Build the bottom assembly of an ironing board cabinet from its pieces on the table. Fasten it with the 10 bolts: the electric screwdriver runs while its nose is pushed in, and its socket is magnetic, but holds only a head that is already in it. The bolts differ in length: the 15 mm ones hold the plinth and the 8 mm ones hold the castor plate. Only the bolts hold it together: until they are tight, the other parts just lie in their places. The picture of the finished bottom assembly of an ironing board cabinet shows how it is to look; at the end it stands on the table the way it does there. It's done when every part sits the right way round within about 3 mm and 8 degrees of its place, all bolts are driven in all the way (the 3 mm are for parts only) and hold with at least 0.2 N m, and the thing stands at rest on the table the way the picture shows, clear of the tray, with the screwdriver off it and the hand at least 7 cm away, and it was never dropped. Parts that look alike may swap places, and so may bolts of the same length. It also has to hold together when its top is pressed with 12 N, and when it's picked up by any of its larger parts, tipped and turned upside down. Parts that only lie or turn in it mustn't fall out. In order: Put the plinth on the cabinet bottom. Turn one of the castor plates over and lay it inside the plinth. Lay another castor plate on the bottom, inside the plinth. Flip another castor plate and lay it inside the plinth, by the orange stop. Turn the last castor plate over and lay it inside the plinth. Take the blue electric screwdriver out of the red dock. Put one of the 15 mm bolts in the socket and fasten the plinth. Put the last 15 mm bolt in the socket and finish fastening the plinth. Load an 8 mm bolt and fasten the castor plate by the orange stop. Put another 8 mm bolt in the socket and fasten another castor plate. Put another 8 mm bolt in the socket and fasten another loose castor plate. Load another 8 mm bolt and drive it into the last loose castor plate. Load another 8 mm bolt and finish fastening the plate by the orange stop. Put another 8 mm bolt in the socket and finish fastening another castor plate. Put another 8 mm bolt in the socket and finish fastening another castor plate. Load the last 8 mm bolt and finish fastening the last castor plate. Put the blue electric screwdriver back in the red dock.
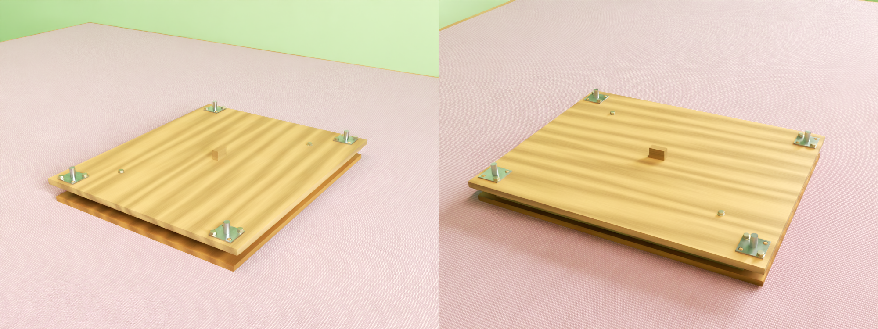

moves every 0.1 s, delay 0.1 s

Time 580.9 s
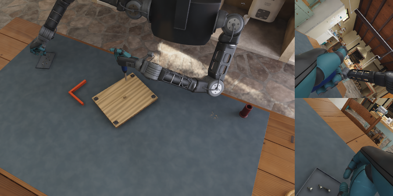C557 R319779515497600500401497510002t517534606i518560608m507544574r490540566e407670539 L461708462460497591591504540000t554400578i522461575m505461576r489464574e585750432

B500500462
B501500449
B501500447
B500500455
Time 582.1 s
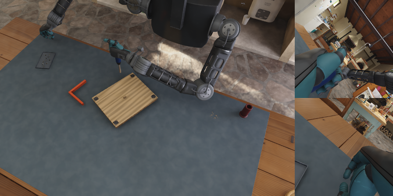C557 R324779555497600501404497527002t517534606i518560608m507544574r490540566e415670563 L454708478476497597597504524000t554400578i522461575m505461576r489464574e571750426

hold
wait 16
R500501497500497500500 L500500496499498500500
R500503491499488501500 L501500487500494500500
R500505484499480501500 L504500476500489500500
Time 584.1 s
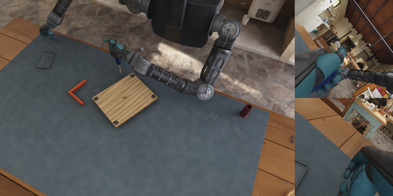C557 R324779554497600501404497526002t517534606i518560608m507544574r490540566e415671563 L454708477476497597597504525000t554400578i522461575m505461576r489464574e571750426

R501507478500474501500 L507500464500484500500
R501509473501471502500 L509500457500481501500
R500510468502470502500 L509500459500482501500
R500509465502472502500 L507500467500485501500
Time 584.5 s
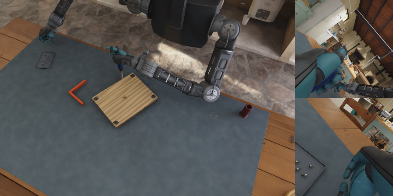C557 R324782546495600499400495492002t517534606i518560608m507544574r490540566e414672562 L456708463456496590590504544000t554400578i522461575m505461576r489464574e580752424

R501508466501476501500 L504499478499490500500
R502507466499479499500 L502499487499494500500
R504508467499479498500 L502499492499497500500
R504508466500477498500 L501499496500498500500
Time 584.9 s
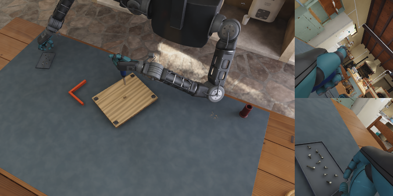C557 R324785532494600499410494457002t517534606i518560608m507544574r490540566e410675554 L458708453442496582581505558000t554400578i522461575m505461576r489464574e586754426

R504507469500478498500
R503505479500483498500
R502502488500490499500
R501501495500496500500
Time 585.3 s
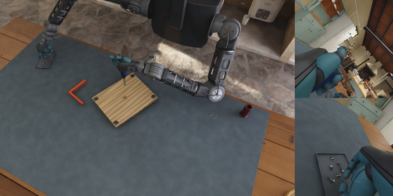C557 R326788520497600497426496432002t517534606i518560608m507544574r490540566e408680550 L458708452441495580580505559000t554400578i522461575m505461576r489464574e586755427

hold
hold
hold
hold
hold
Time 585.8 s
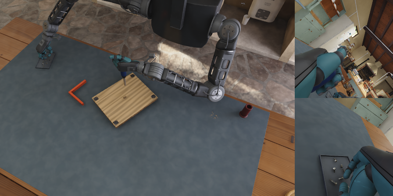C557 R326788518497600497429496430002t517534606i518560608m507544574r490540566e408681550 L458708452441495581580505559000t554400578i522461575m505461576r489464574e586755427

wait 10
R501501498
R504505495500501500500e499499497
R506508493
R506508495 L500500499
R503507498500501500500
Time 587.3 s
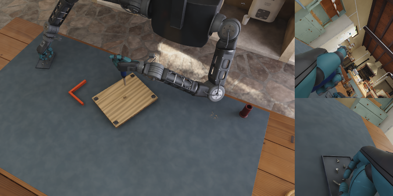C557 R327790517497600497428496430002t517534606i518560608m507544574r490540566e407681549 L458708452441495581580505559000t554400578i522461575m505461576r489464574e586754427

R501506499e499504497
R500505500 Le499502499
hold
hold
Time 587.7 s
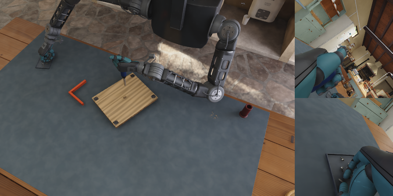C557 R328793516498600497428496431002t517534606i518560608m507544574r490540566e407683549 L458709452441495581580505559000t554400578i522461575m505461576r489464574e586756427

hold
hold
hold
hold
R499500500
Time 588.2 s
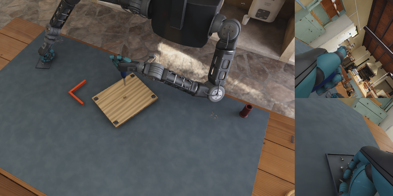C557 R328793516497600497428496431002t517534606i518560608m507544574r490540566e407682549 L458708452441495581580505559000t554400578i522461575m505461576r489464574e586755427

R499501500
hold
R500501500
R500501500
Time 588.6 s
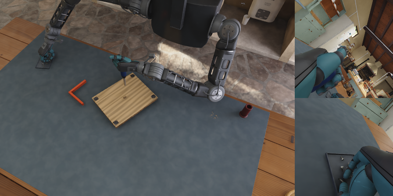C557 R328793516497600497428496431002t517534606i518560608m507544574r490540566e407683549 L458708452441495581580505559000t554400578i522461575m505461576r489464574e586755427

hold
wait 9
R500501499
hold
hold
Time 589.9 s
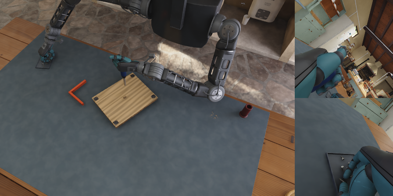C557 R328794516497600497428496431002t517534606i518560608m507544574r490540566e407683550 L458708452441495581580505559000t554400578i522461575m505461576r489464574e586755427

R501501500
Rt500499501
Rt500504501i500495501
R500502500
Ri500495500
R501501500t500502500i501495500
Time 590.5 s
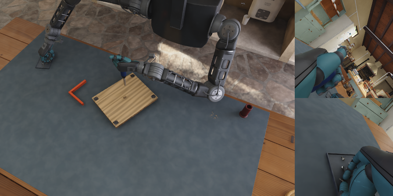C557 R328794516497600497428496431000t517537607i518556608m507544574r490540566e407684550 L458708452441495581580505559000t554400578i522461575m505461576r489464574e586755427

Rt500502500
R501501500t500503500
Rt500500499i500499499
Rt500502498i500497498m500500498r500500498
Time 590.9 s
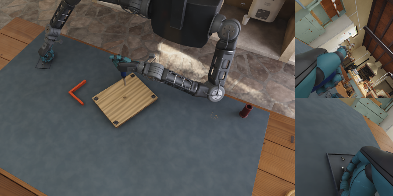C557 R328794516497600497428496431000t517539607i519552608m507544574r490540566e407683550 L458708452441495581580505559000t554400578i522461575m505461576r489464574e586755427

Rm500500497r500500497
Rt501502499m500500497
Rm500500497r500500497
Rm500500497
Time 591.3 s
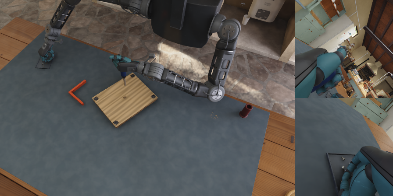C557 R328794516497600497428496431000t517539606i519552608m507544572r490540563e407683550 L458708452441495581580505559000t554400578i522461575m505461576r489464574e586755427

Rm500500497r500501498
Rr500501498
hold
hold
hold
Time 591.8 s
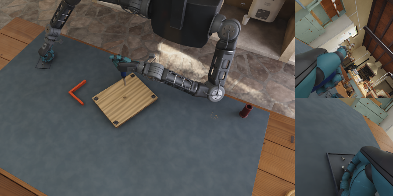C557 R328794516497600497428496431000t518539606i519552608m507544568r490541560e407683550 L458708452441495581580505559000t554400578i522461575m505461576r489464574e586755427

Rm500500499e499499495
hold
hold
Rt500502500
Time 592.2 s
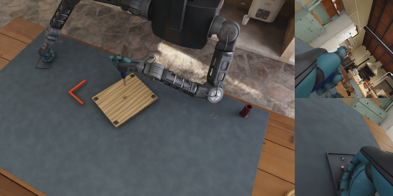C557 R328794516497600497428496431000t518539606i519552608m507544567r490541560e407683548 L458708452441495581580505559000t554400578i522461575m505461576r489464574e585757427

R501499499
R501496499
R501493499
R500490500
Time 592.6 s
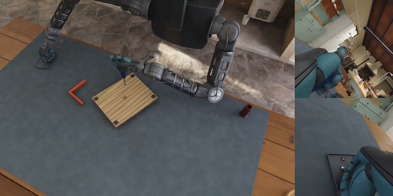C557 R329793516498600497428496431000t518539606i519552608m507544567r490541560e407682548 L458708452441495581580505559000t554400578i522461575m505461576r489464574e585757427

R499488500
R499487500
R500491501
R500496501
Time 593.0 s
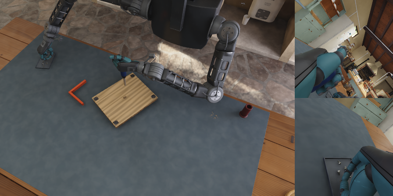C557 R328788516497600497428496431000t518539606i519552608m507544567r490541560e407678547 L458708452441495581580505559000t554400578i522461575m505461576r489464574e585757427

hold
hold
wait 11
Ri501497498
hold
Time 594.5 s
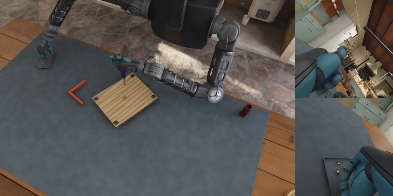C557 R329788516497600497428496431000t518539606i519552608m507544567r490541560e408677547 L458708452441495581580505559000t554400578i522461575m505461576r489464574e585757427

hold
hold
hold
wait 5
R503500496499501499500
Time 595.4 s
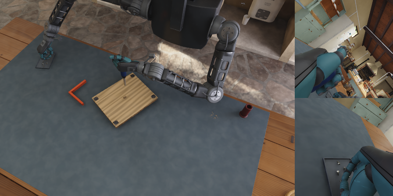C557 R329788516497600497428496431000t518539606i520552608m507544567r490541560e408677547 L458708452441495581580505559000t554400578i522461575m505461576r489464574e585757427

R508500489498504498500
R515499481496509497500
R520498475494513496500
R523498474494515494500
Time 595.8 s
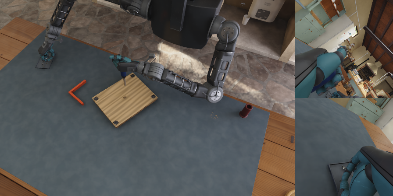C557 R333787511500600493422496438000t518539606i520552608m507544567r490541560e408675547 L458708452441495581580505559000t554400578i522461575m505461576r489464574e585757427

R522498475495516492500
R520498477495517492500
R518498478495517491500
R519499480496516491500
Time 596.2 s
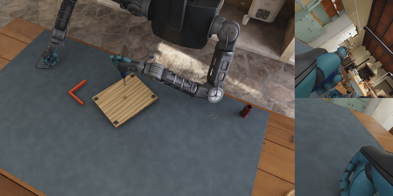C557 R342787500508598484409501458000t518539606i520552608m507544567r490541560e410672550 L458708452441495581580505559000t554400578i522461575m505461576r489464574e585757427

R519499481497516491500
R519499481496516490500
R519499482496516490500
R519499482497516490500
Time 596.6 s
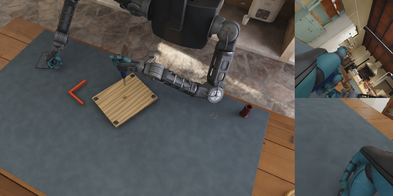C557 R350786492517596476403512480000t518539606i520552608m507544567r490541560e410671551 L458708452441495581580505559000t554400578i522461575m505461576r489464574e585757427

R520500481498516490500
R520500481498516489500
R519499482498516489500
R520499483498516489500
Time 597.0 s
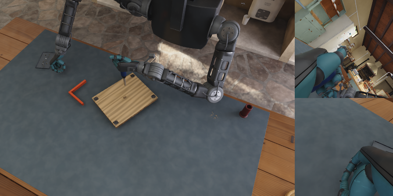C557 R359786484525591468404527502000t518539606i520552608m507544567r490541560e410672552 L458708452441495581580505559000t554400578i522461575m505461576r489464574e585757427

R522499484499516489500
R523499484499515488500
R523499484499514488500
R523499484499514488500
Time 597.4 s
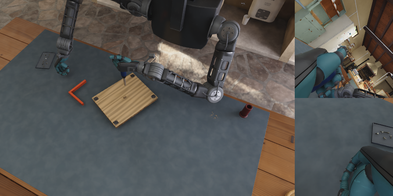C557 R368785477531586460412542523000t518539606i520552608m507544567r490541560e410675552 L458708452441495581580505559000t554400578i522461575m505461576r489464574e585757427

R523498484500514487500
R524498484500514486500
R524498484501513486500
R525498485501513486500
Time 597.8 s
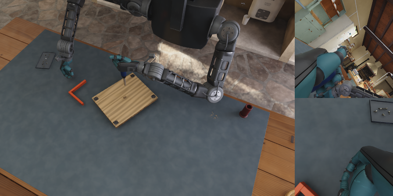C557 R378784470538580453428557539000t518539606i520552608m507544567r490541560e409680553 L458708452441495581580505559000t554400578i522461575m505461576r489464574e585757427

R526497485501512485500
R526497485501512484500
R525497485502511484500
R526497486502510484500
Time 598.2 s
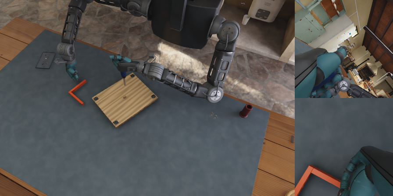C557 R389783463545571447450570551000t518539606i520552608m507544567r490541560e409689553 L458708452441495581580505559000t554400578i522461575m505461576r489464574e585757427

R527496487502510484500
R528495488503509483500
R528495488503509483500
R529495488503508483500
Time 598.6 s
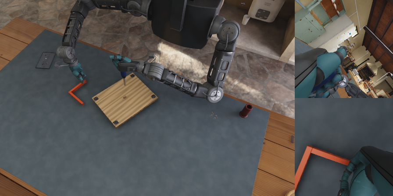C557 R401780458553562442475577559000t518539606i520552608m507544567r490541560e409700553 L458708452441495581580505559000t554400578i522461575m505461576r489464574e585757427

R529495487504508483500
R529496487505507482500
R528496487505507482500
R528495488506506483500
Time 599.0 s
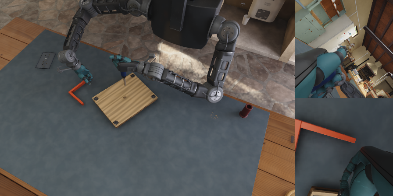C557 R413778452561551439501576565000t518539606i520552608m507544567r490541560e410711550 L458708452441495581580505559000t554400578i522461575m505461576r489464574e585757427

R527494488507505483500t500501500
R527494488507505483500
R528494488508504483500
R528493488509503483500
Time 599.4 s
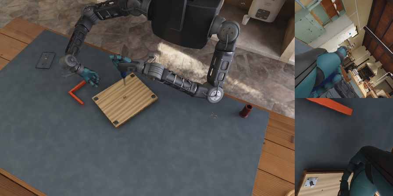C557 R425775447567542439524566571000t518539606i520551608m507544567r490541560e412720544 L458708452441495581580505559000t554400578i522461575m505461576r489464574e585757427

R527492487510502483500
R526492487511502484500
R527493488512501485500
R527493489512500485500
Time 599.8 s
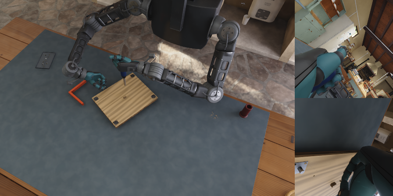C557 R436772442574534442540547579000t518539606i520551608m507544567r490541560e414728536 L458708452441495581580505559000t554400578i522461575m505461576r489464574e585757427

R527493489513499486500
R527493488513499486500
R527493488513498486500
R527493489513497487500
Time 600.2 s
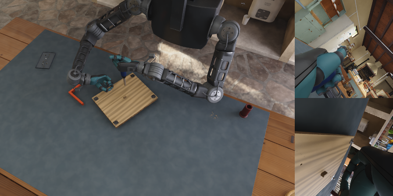C557 R448768438581528449546522586000t518539606i520551608m507544567r490541560e417735527 L458708452441495581580505559000t554400578i522461575m505461576r489464574e585757427

R527491490513496488500
R526491493511497489500
R522491497507498492500
R517492501504499496500
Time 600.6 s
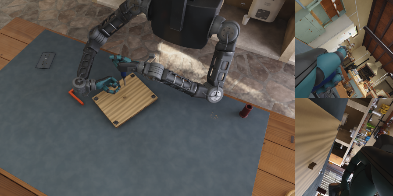C557 R459765435588522457544500590000t518539606i520551608m507544567r490541560e421740518 L458708452441495581580505559000t554400578i522461575m505461576r489464574e585757427

R513493503
R509495503
hold
R501499500
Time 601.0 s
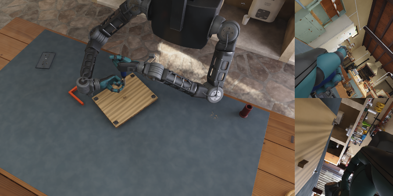C557 R464762436588521458543497590000t518539606i520551608m507544567r490541560e422741519 L458708452441495581580505559000t554400578i522461575m505461576r489464574e585757427

hold
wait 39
L499499500499498500500
L497499499499493500500
L496499498499488500500
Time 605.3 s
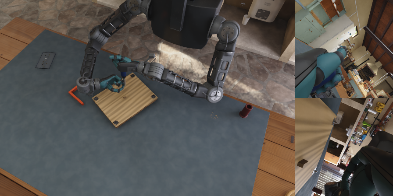C557 R464762435588521458543497590000t518539606i520551608m507544567r490541560e422741519 L458708452440496580580505560000t554400578i522461575m505461576r489464574e585757427

L496500497500486499500
L496499497500485499500i500499495
L496499496499485500500
L496499496499486500500
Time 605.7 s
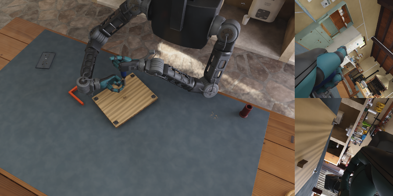C557 R464762436588521458543497590000t518539606i520551608m507544567r490541560e422741519 L455708450426496568568505574000t554400578i522461575m505461576r489464574e582764442

L495499496500486500500e491506532
L494499495500489499500e492503519
L493500493500494499500e494499502
L492501491e497497491
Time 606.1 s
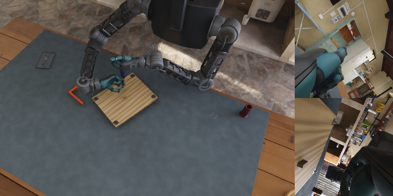C557 R464762436588521458543497590000t518539606i520551608m507544567r490541560e422741519 L453708448415496553553505585000t554400578i522461575m505461576r489464574e578767455

L493501492e499496486
L495502495e500498488
R500499500
hold
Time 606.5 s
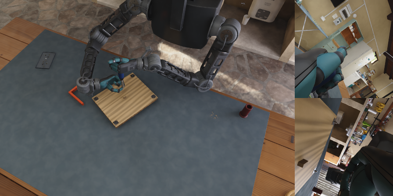C557 R464762435588521458543497590000t518539606i520551608m507544567r490541560e422741519 L450709444414496551551505586000t554400578i522461575m505461576r489464574e577766451

hold
hold
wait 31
L499499499
hold
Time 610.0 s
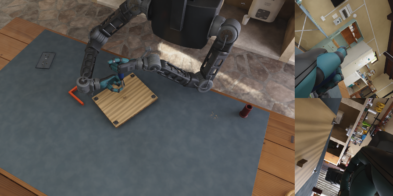C557 R464762435588521458543497590000t518539606i520551608m507544567r490541560e422741519 L450709445414496551551505586000t554400578i522461575m505461576r489464574e577766451

L500500499
hold
hold
L500500500
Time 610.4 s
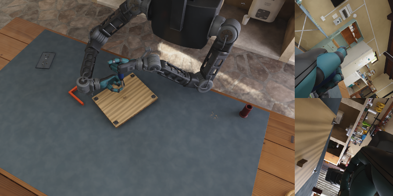C557 R464762435588521458543497590000t518539606i520551608m507544567r490541560e422741519 L450709444414496551551505586000t554400578i522461575m505461576r489464574e577766450

hold
L499501500
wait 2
L500500500
hold
